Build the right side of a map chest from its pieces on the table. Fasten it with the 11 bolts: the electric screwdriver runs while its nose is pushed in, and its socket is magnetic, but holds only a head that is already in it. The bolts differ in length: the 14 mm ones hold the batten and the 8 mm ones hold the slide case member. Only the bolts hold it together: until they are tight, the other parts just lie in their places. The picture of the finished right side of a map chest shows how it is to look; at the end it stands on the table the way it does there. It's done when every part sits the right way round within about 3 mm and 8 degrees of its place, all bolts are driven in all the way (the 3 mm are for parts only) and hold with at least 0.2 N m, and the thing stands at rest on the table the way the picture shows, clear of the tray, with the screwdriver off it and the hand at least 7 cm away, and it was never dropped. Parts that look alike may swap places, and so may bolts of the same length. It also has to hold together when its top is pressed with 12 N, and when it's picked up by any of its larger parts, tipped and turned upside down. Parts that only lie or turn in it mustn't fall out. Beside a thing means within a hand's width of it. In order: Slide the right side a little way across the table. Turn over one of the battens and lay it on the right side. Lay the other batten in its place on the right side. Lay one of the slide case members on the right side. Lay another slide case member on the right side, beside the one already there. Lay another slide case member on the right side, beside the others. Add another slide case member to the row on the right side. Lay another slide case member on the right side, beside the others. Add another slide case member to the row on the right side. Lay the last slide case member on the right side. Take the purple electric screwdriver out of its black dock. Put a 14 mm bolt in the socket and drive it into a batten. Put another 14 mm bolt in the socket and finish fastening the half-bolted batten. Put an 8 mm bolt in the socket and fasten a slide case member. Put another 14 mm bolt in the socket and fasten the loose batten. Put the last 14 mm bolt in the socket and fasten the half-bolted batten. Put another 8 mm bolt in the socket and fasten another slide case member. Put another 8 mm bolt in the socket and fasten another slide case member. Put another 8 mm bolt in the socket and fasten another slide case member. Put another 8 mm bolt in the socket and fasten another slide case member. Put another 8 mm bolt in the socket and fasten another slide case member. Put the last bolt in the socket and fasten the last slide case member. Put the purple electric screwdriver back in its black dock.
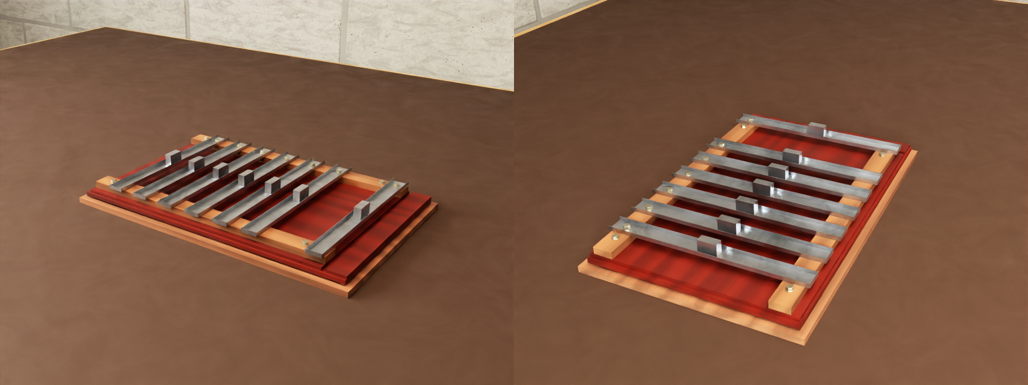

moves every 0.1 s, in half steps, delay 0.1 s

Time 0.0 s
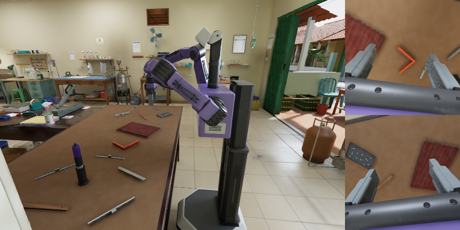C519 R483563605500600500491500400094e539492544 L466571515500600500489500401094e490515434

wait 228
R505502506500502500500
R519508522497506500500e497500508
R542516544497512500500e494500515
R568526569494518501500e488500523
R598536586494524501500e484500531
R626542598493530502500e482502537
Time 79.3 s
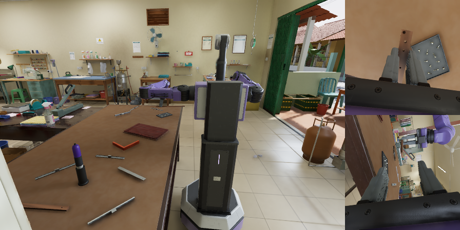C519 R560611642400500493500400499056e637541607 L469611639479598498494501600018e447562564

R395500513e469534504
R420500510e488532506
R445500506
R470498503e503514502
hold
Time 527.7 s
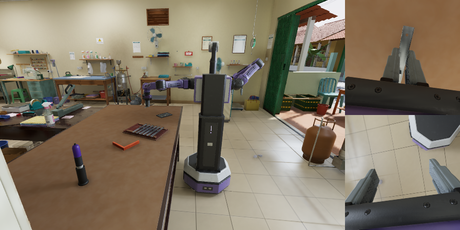C519 R684604727495590457401500511094e707517679 L429630700500600499411500546016e471559632

B454500501
B447500501
B441500500
B435500500
B431500501
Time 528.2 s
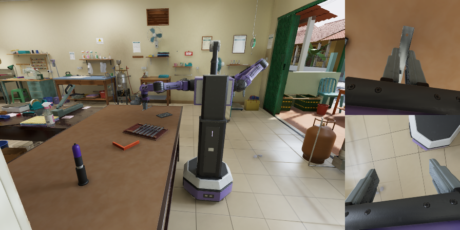C519 R681604702495590458401500511094e705517655 L425630674500600499411500545016e469559608

B427500501
B425500501
B423500500
B423500501
R500500500 B423500501
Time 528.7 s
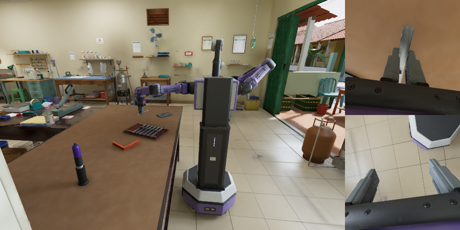C519 R677604665495590458401500511094e700517619 L421630637500600499411500545016e465559571

B424500501
L500500500 B426500500
B430500500
B434500501
B439500501
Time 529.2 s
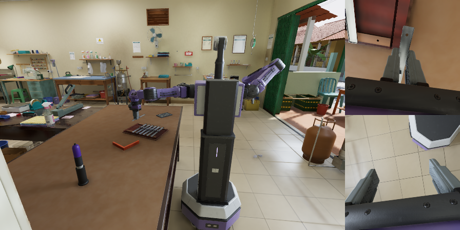C519 R672603628496591458401500510094e696517582 L417630599500600500411500545016e460559534

B445500501
L500500503 B452500500
B459500500
B466500500
B474500500
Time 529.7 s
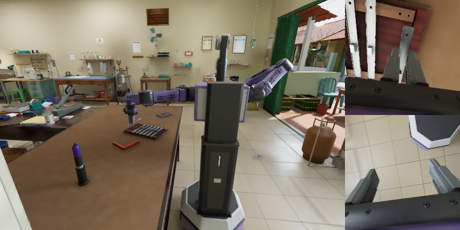C519 R669603603496591458401500510094e693517556 L414630574500600500411500545016e457559507

B482500500
B491500500
hold
hold
hold
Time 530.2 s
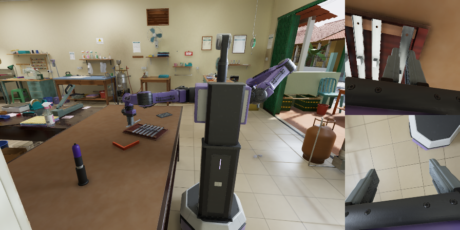C519 R669604597496591458401500510094e692517548 L413630568500600499411500545016e457559499

hold
hold
hold
hold
hold
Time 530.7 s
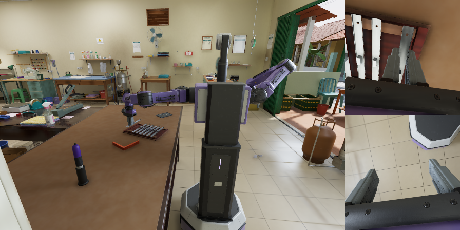C519 R669604597496591458401500510094e692517548 L413630568500600499411500545016e457559499

hold
hold
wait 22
L500502500
L498510503
L494520508
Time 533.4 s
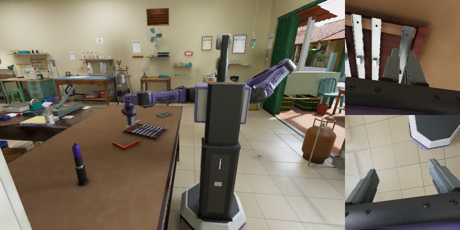C519 R669604597496591458401500510094e692517548 L413630568500600499411500545016e457559499

L490532510
L489538512
L492538507
L496530505
L499520502
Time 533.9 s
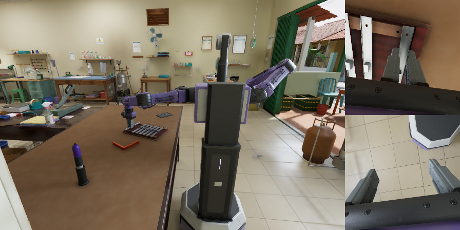C519 R669604598496590458401500510094e692517548 L411637570500600499411500545016e455562502

L502512501
hold
hold
hold
hold
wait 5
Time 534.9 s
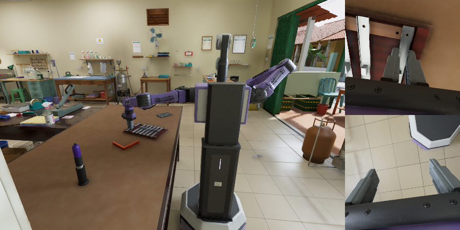C519 R669604597496591458401500510094e692517548 L412639570500600499411500545016e455563502

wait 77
L500502500500500500515
L500502500500500500504
hold
hold
L500498500
hold
hold
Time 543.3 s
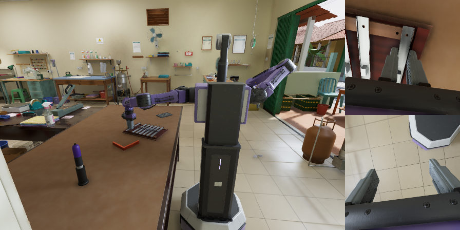C519 R669604597496591458401500510094e692517548 L412640570500600499411500545020e455563502

hold
L500496500
L500494500
L500486500
L501474498
L500462500
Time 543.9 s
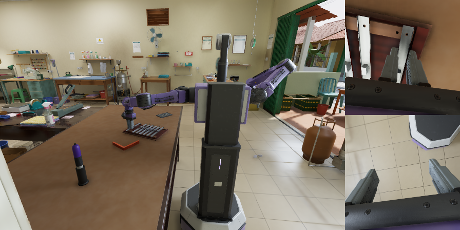C519 R669604597496591458401500510094e692517548 L411639570500600499411500545020e455563502

L500452500
L499450502
L502458501
L502472501
L502486501
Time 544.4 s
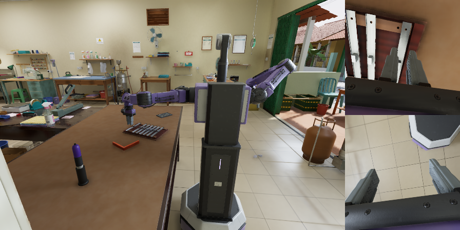C519 R669604597496590458401500510094e692517548 L411629570500600500411500545020e455560501

hold
hold
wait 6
L500498500
R500490500 L500490500e499486502
R500474500 L500474500e499470502
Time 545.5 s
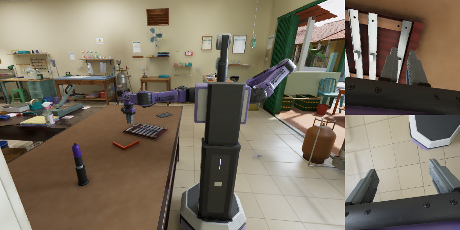C519 R669604597496591458401500510094e692517548 L412628570500600499411500545020e455560501

R500456500 L500456500e499450502
R500446500e498448499 L500446500e500442500
R500444500e500448497 L500444500e500442500
R500454500 L500454500
R500472500 L501470498
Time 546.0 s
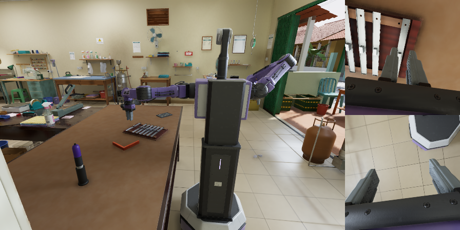C519 R669595598496591458401500510094e692508548 L412619571500600500411500545020e455550501

hold
R500496500 L500496500
hold
hold
hold
hold
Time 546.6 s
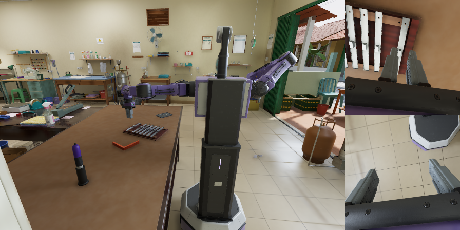C519 R669592598496591458401500510094e692506547 L412616570500600499411500545020e455548501

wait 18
L498500499
L494502498500500503500
L487506498501502508500e501494498
L477512498502502514500
L470516497504504518500e501484498
Re500502500 L462518497504506521500e504482498
L455518496505508526500e504474498
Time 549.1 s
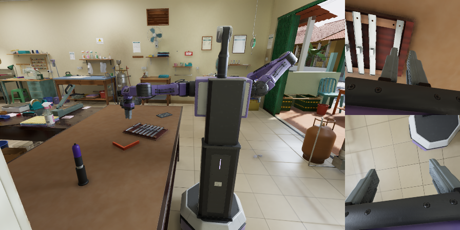C519 R669592598496590458401500510094e692505548 L408617570494600500411494546020e456547501

L450520497507510530500e505476496
L446516499510512533500e506472495
L444516501513514535500e508468496
L446512502516518535500e510464497
L451508505519520537500e511462496
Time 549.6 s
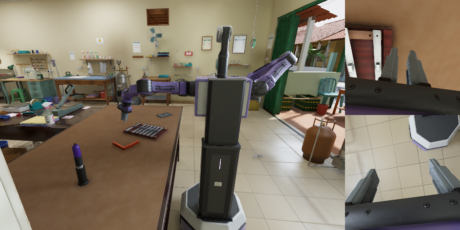C519 R669592598496591458401500510094e692505548 L398621569473596507418473551020e456541501

L457502507521524536500e511458498
L464498511525526534500e510456500
L473494509524532531500e512454504
L481492506524536528500e512452507
L486490495519542527500e512450511
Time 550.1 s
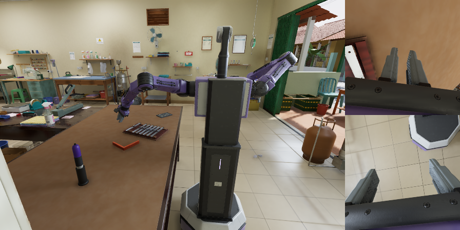C519 R669591598496590458401500510094e692506548 L389622571453584527438447558020e458533501

L488488479514546528500e512448517
L488488453503554530500e509444524
L486488426490562533500e509444534
L486488396473570535500e506442545
L485484368458578536500
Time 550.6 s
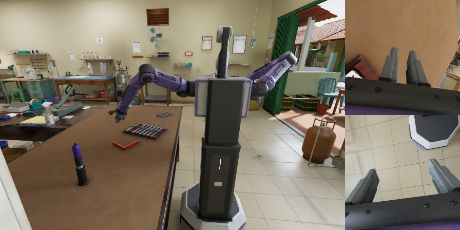C519 R669592598496591458401500510094e692506547 L385620563452571551479434572020e461519507

L486472346446584535500e504446561
L494460332435590529500e502452567
L506448326432590521500e501458571
L516434329432588511500e501464568
L526422337433582502500e501472566
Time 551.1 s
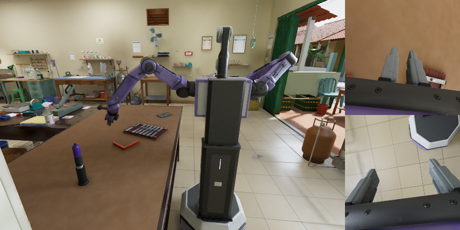C519 R669592597496591458401500510094e692506547 L383614533464581547536466587020e462511517

L531412350439574494500e500478563
L536410367444566488500
L537410385449556484500e500488550
L537414405454548481500
L534422423462538481500e499496542
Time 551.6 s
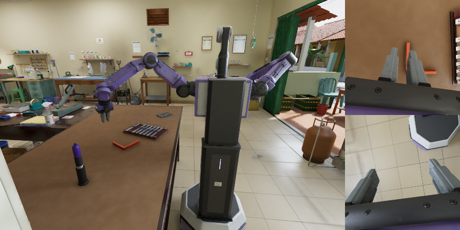C519 R669592598496591458401500510094e692506547 L389596503486597521578498563020e462505529

L526434442470528483500
L519452459480520487500
L512470477488512493500e499500514
L507486488
hold
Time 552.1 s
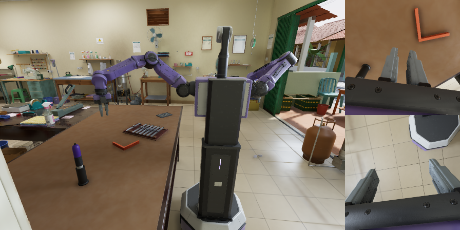C519 R669592598496590458401500510094e692506547 L395582491499600501589500545020e463504535

hold
hold
hold
hold
L500500500500500500540
hold
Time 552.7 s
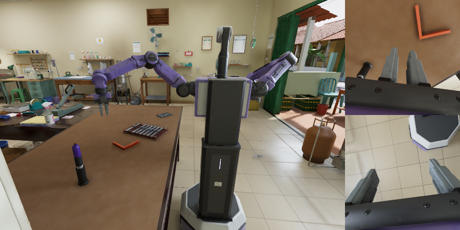C519 R669592598496591458401500510094e692506547 L395582490499600500589500545022e463504536

hold
hold
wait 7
B499500500
B493500500
L500500500 B482500500
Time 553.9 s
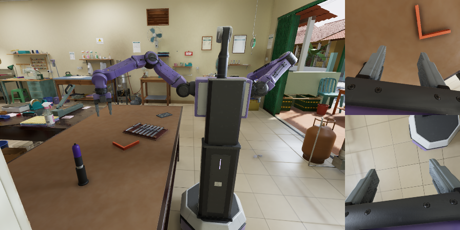C519 R669592597496590458401500510094e692506547 L395582490499600500589500545060e463504536

B468500500
B456500500
B446500501
B438500501
L500500497 B433500501
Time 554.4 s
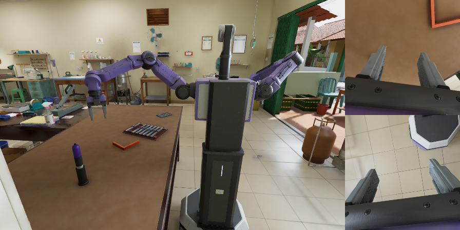C519 R666592578496590458401500510094e690506531 L393582470499600500589500545060e461504519

L500500500 B430500500
B430500500
L500500500 B432500500
B438500501
B445500501
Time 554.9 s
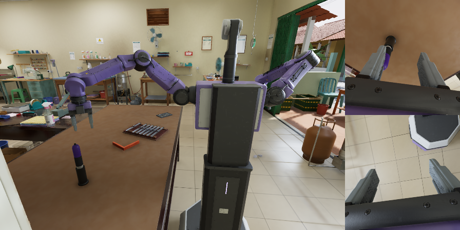C519 R662591543496591458401500510094e686506497 L389582435499600500589500545060e457504485

B455500500
B466500500
B479500500
hold
hold
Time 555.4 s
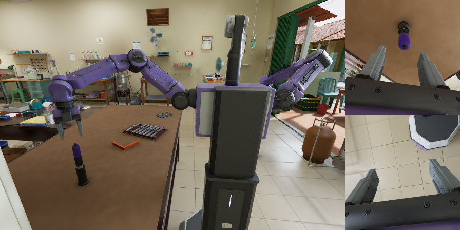C519 R660591525496591458400500510094e684506476 L387582417499600501589500545060e455504464

hold
hold
hold
hold
hold
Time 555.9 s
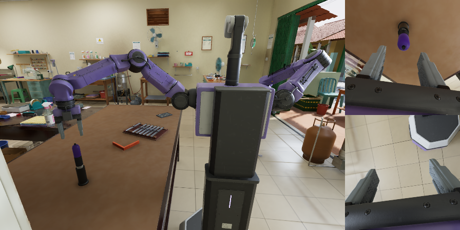C519 R660591526496591458400500510094e684506476 L387582418499600500589500545060e455504464

hold
hold
hold
hold
hold
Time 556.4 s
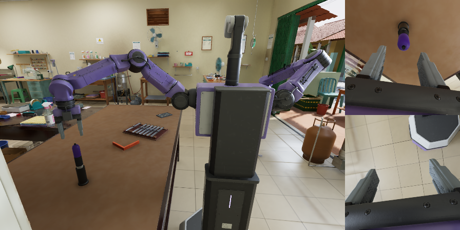C519 R660592526496591458400500510094e684506476 L387582418499600500589500545060e455504464

hold
hold
hold
hold
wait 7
L500502500500500500492
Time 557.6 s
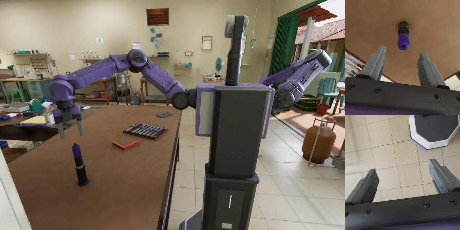C519 R660592526496591458400500510094e684506476 L387582418499600500589500545060e455504464

L501510498
L503526500
L506548499
L504568501
L503582500
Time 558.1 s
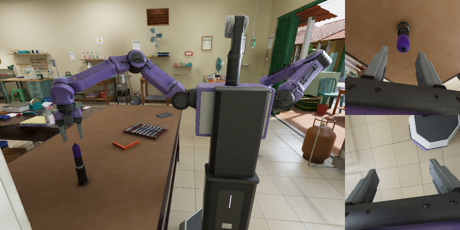C519 R661592526496591458400500510094e684506476 L388587418500600500589500545052e454505464

L503586500500500500492
L502582501
L502572501
L500554503
L500538500
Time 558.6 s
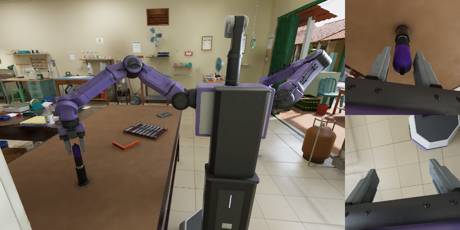C519 R660592526496591458400500510094e684506476 L388604418500600501589500545044e450511463

L500520500
L500510500
hold
hold
L500500500500500500460
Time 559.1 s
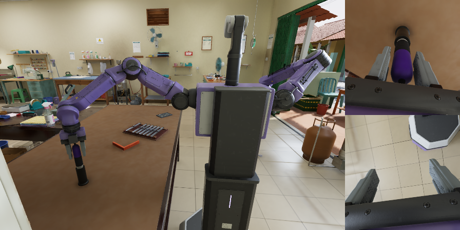C519 R660592526496591458400500510094e684506476 L388608418500600500589500545044e448513462

L500500500500500500460
L500500500500500500469
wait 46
L500498500
L500494500
L500486500
L500472500
L500456500
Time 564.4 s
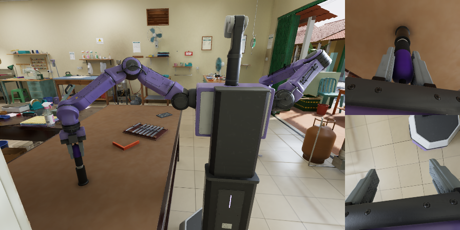C519 R660591526496591458400500510094e684506476 L388607418500600500589500545031e448513462

L500440500
L500426500
L500412500e520472510
L499406502500502500500
L495406504500506500500
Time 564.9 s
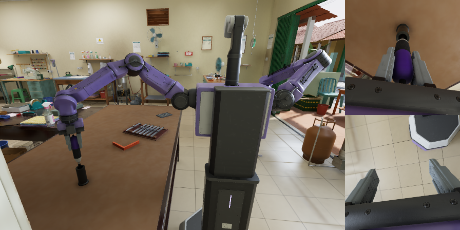C519 R660591526496591458400500510094e684506476 L388595418499600500589500545031e452508463

L485416514500516500500
L471436528500532500500
L455458549500548500500
L439480567500566500500
L431492581500578500500
